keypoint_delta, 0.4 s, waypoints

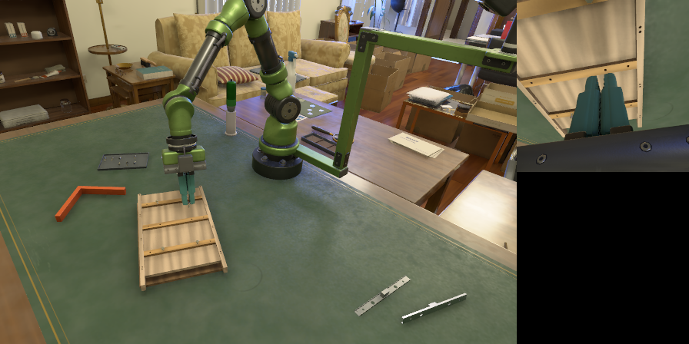R -145 483 637, 9 96 -27, 95 0 31, 6. Camera 1331, 3 53 85, 100 -5 0

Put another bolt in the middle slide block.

R503502497506500500495500497
